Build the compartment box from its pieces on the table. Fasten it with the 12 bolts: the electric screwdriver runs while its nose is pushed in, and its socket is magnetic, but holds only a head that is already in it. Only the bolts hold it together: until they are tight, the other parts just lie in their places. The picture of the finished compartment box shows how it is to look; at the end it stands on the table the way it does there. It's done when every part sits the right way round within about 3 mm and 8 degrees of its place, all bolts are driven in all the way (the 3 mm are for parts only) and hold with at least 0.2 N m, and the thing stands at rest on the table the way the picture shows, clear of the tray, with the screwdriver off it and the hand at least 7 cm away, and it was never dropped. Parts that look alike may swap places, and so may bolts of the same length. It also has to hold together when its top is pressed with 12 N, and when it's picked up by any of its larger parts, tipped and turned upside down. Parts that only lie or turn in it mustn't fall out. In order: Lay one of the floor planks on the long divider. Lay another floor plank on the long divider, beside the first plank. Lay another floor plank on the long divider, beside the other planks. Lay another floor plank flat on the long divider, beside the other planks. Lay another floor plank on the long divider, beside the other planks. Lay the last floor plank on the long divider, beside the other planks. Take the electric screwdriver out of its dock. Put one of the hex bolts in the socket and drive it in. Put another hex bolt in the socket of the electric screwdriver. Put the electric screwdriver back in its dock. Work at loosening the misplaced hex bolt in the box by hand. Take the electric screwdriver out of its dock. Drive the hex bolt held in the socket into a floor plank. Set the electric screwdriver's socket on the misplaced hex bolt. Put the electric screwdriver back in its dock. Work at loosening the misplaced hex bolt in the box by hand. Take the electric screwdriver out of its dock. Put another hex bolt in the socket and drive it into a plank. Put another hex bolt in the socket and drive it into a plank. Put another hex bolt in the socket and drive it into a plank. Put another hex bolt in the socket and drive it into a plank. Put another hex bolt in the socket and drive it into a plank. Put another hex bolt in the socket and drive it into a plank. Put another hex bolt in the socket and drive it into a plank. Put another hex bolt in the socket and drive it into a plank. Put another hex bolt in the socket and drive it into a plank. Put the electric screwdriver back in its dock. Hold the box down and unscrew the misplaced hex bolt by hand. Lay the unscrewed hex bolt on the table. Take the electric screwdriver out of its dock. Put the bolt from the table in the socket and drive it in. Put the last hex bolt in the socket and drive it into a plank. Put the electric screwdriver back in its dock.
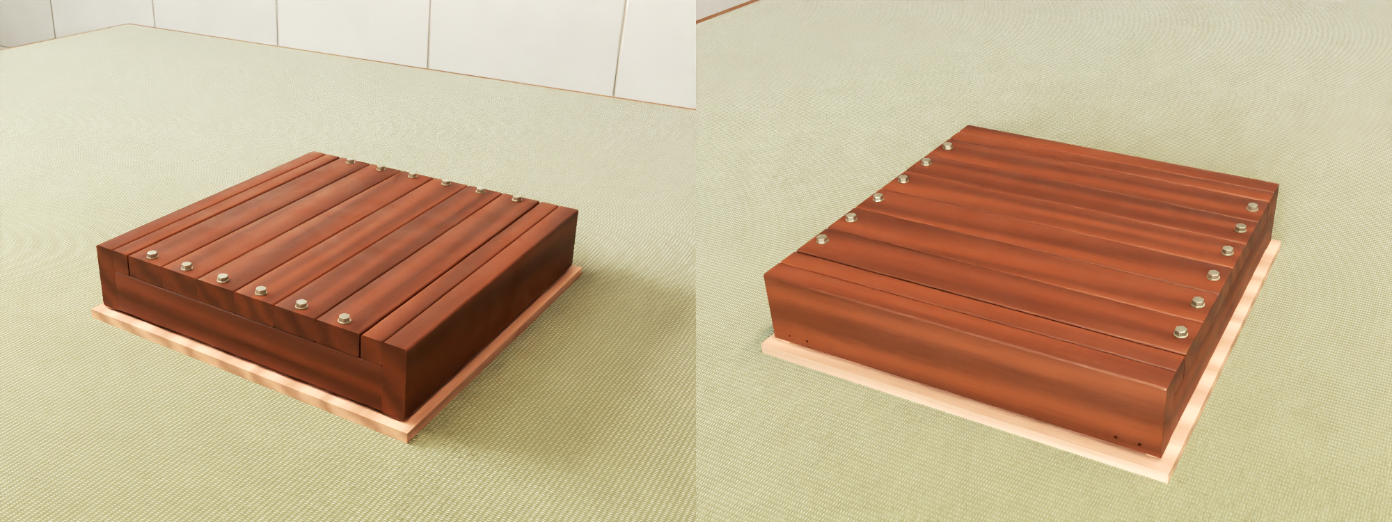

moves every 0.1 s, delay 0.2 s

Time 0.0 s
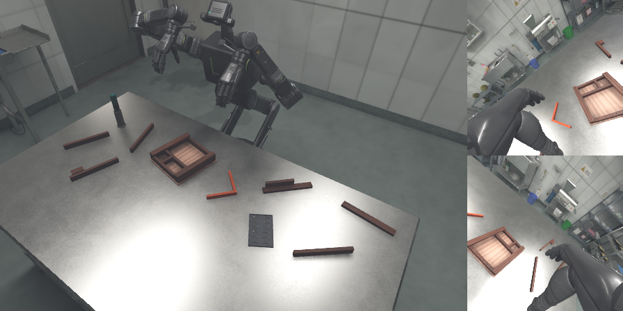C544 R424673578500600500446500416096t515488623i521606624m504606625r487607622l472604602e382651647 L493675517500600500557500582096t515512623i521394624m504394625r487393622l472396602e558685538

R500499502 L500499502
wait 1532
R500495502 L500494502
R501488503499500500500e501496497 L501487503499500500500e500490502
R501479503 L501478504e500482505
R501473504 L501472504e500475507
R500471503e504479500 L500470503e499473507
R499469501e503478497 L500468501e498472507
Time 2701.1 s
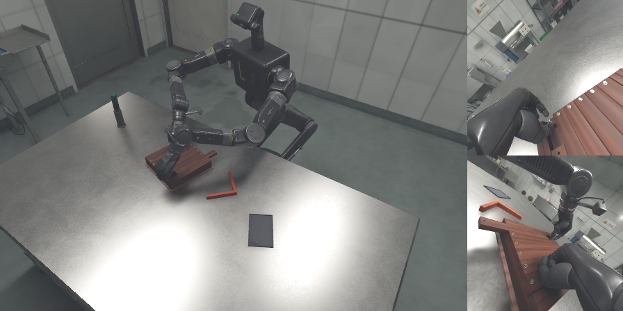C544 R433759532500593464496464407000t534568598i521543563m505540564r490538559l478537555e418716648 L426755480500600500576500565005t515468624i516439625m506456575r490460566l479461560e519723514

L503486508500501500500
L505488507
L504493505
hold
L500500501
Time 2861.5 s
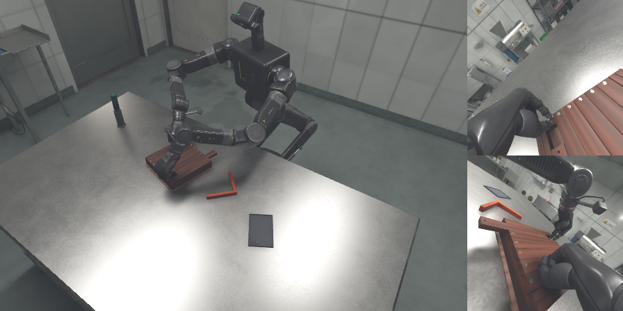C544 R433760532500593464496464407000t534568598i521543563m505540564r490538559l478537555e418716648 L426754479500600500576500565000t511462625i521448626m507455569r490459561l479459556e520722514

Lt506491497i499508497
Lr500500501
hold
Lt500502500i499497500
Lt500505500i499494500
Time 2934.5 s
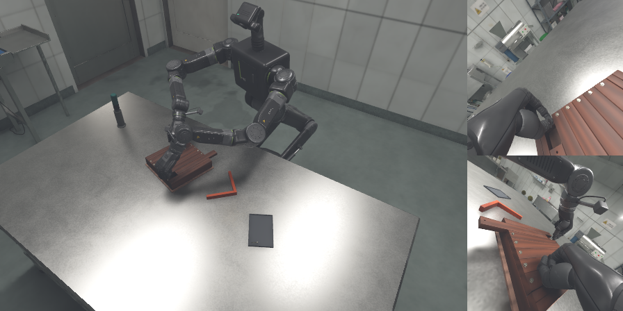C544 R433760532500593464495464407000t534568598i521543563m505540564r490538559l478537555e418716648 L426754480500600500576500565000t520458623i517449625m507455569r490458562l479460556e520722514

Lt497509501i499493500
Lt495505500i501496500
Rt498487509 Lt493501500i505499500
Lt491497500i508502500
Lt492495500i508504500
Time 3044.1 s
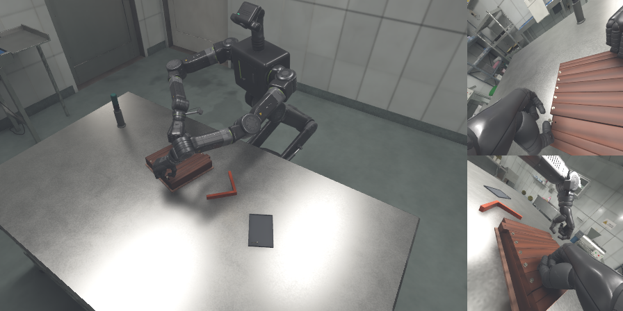C544 R433760532500593464496464407000t534568598i521543563m505540564r490538559l478537555e418716648 L425753479500600500598500480007t517469606i518437608m506457574r490460566l479461560e513711514

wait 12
Rt498488510
hold
hold
hold
hold
hold
hold
hold
hold
hold
hold
Rt498488509
hold
hold
hold
hold
L500500500499501500500t500497500i500503500
L500502500499504500500t500498499i500502499
L500504500500507500500t501496498i501504498m500500498r500500498l500500498
L500505500500508500500t501494497i501505497m500500497r500500497l501500497
L500504501500507500500i501505498m500500497r500500497
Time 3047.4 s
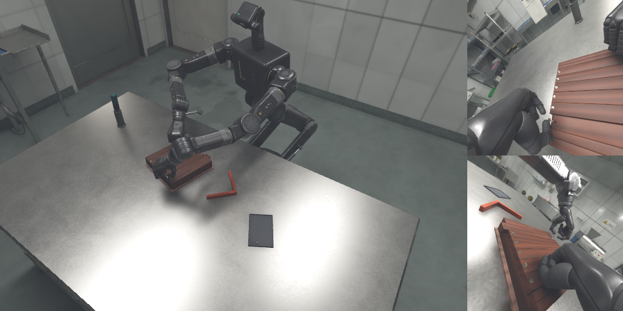C544 R434760532500593464496464407000t534568598i521543563m505540564r490538559l478537555e418716648 L425753479500600499597500476004t518467606i518439607m506457574r490460566l479461560e513710514

L500504501t500496499i500504499m500500497r500500497l501499497
L500503501t500497500i500503500m500500497r500500497
Rt498488510 Lm500500497r500500497l500500498
L501501500t499504503i499496503m500500505r500500505l500501504
hold
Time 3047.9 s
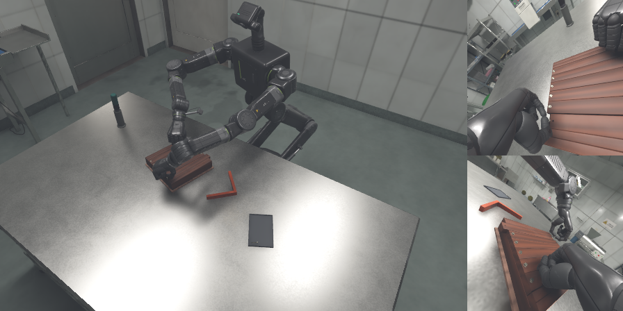C544 R433760532500593464496464407000t534568598i521543563m505540564r490538559l478537555e418716648 L425756479500600500595500469000t518460604i519445605m506457569r490460561l479460555e508707517

Lm500499505r500499504l500500503
Lt500504502r500500501l500500501
L500501500
Lt500504502
hold
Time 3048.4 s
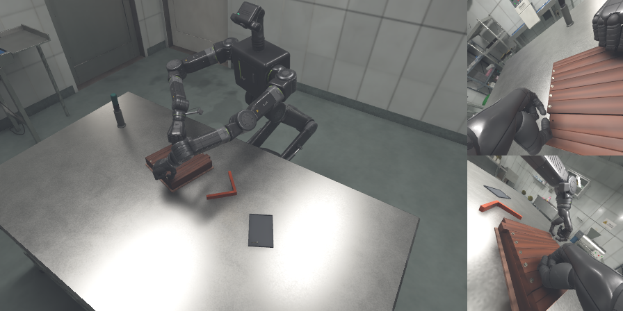C544 R433760532500593464496464407000t534568598i521543563m505540564r490538559l478537555e418716648 L425756479500600499595500469000t518463605i518441608m506457574r490460566l479461559e508707517

hold
Lt500501501
Lt500499500
hold
L500500500
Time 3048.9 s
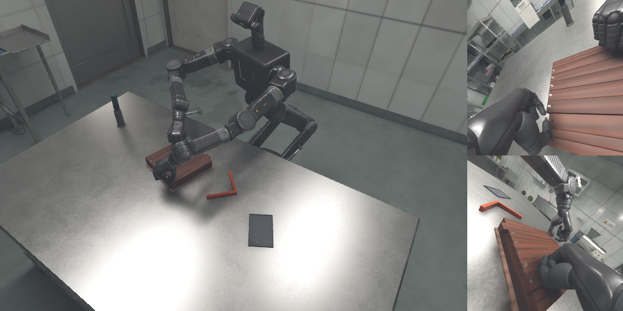C544 R433760532500593464496464407000t534568598i521543563m505540564r490538559l478537555e418716648 L425756479500600500595500469003t518466607i518441608m506456574r490460566l479461559e508707517

hold
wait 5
Rt498488509
L500499501
hold
L501499500
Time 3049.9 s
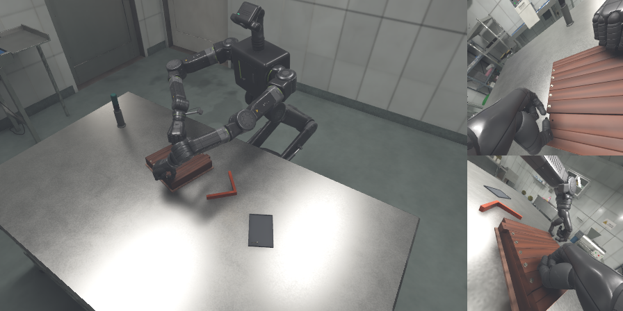C544 R433760532500593464496464407000t534568598i521543563m505540564r490538559l478537555e418716648 L425756479500600500595500469002t518465607i518441608m506456574r490460566l479461559e508707517

hold
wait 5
Lt500496500i501505500
hold
Li501505500
Lt500502499i500501499
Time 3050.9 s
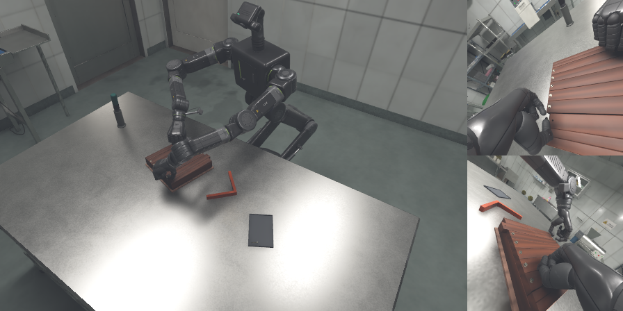C544 R433760532500593464496464407000t534568598i521543563m505540564r490538559l478537555e418716648 L425756479500600500595500469000t518464607i518442608m506456574r490460566l479461559e508707517

Lt500499498i500502498m500500499r500500499l500499499
L500500501t501496497i501504497m500500497r500500497l500500498
Lt501493497i501507497m500500497l501500497
Rt499488510 Lt501493497m500500497r500500497l501499497
Lm500500497r500500497l501499497
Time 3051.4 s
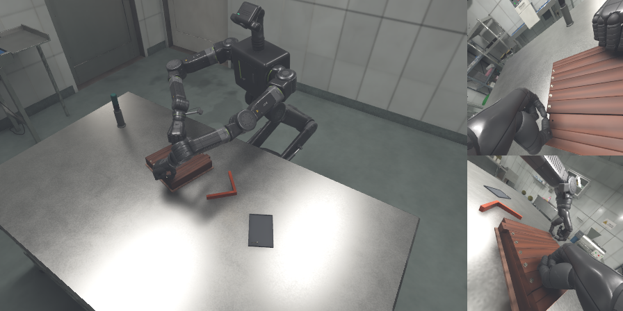C544 R433760532500593464496464407000t534568598i521543563m505540564r490538559l478537555e418716648 L425756479500600499595500469000t518463606i519447607m506456573r490460565l479461558e509708517

Lm500500497r500500497
Lm500500497r500500497l500500498
Lm500500497r500500497l500500498
Lm500500497l500500498
Lm500500497r500499498l500499498
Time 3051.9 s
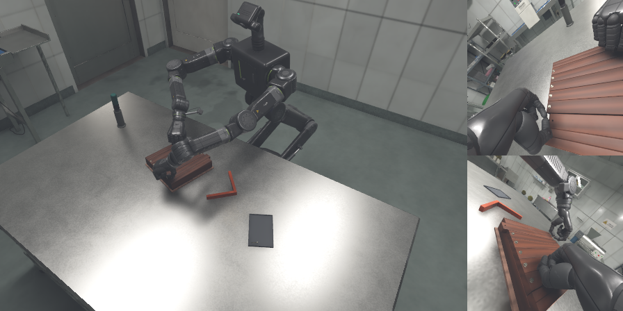C544 R433760532500593464496464407000t534568598i521543563m505540564r490538559l478537555e418716648 L425756479500600500595500469000t518463606i519447608m507456568r490460560l479460554e509708517

Rt498488509 Lm500500497
Lm500499498
Lr499499499l500499499
hold
L500500500500495500500r499498499
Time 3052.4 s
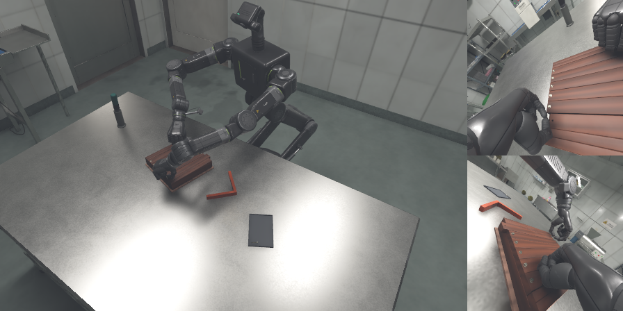C544 R433760532500593464496464407000t534568598i521543563m505540564r490538559l478537555e418716648 L425756479500600500595500469000t518463606i519447608m507455563r491459557l479459551e509708517

L500500500500487500500
L501500500499482500500
L501500500500481500500
L500500501500481500500e518511491
L500500501500481500500i502507496
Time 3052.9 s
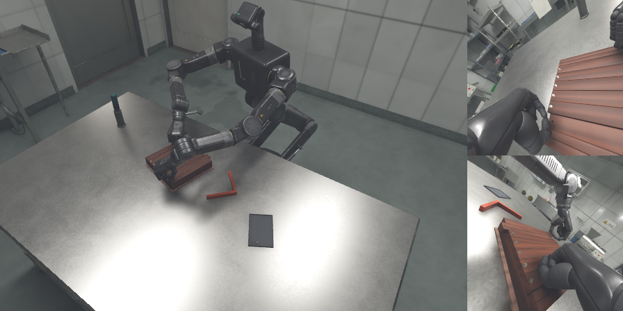C544 R433760532500593464496464407000t534568598i521543563m505540564r490538559l478537555e418716648 L426756479500600499599499487000t517463606i519447608m507455563r490457556l478458551e515713514

L500500501500481501500
Rt498488510 L500500501500481501500
L500500501500481500500
L499500500500481500500
L500500500500481500500
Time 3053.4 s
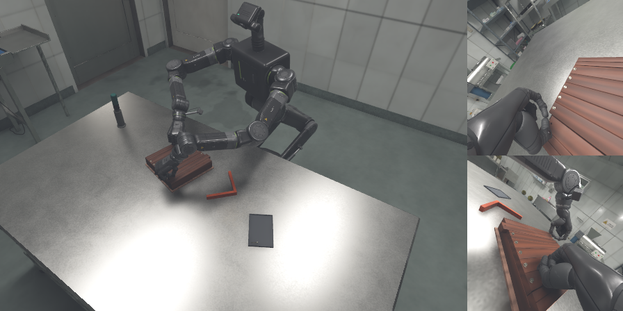C544 R433760532500593464496464407000t534568598i521543563m505540564r490538559l478537555e418716648 L426756479500600499598500521000t517463606i522448608m507455563r490457556l478458551e522718511

L500500500500481500500
L500500500500481500500
L500500500500481500500
L500500501500481499500
L500501501500481499500i499506495
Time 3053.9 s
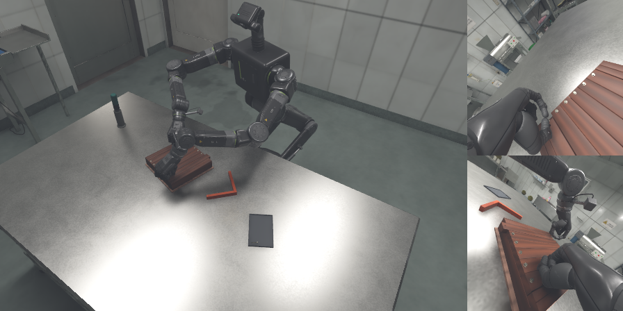C544 R433760532500593464496464407000t534568598i521543563m505540564r490538559l478537555e418716648 L426756479500600499585501552000t517463606i522448608m507455563r490457556l478458551e523720511

L499500500500481500500
L500500500500481500500t502493497
L500500500500481500500e490496506
L500500500500481500500
L500500500500481500500
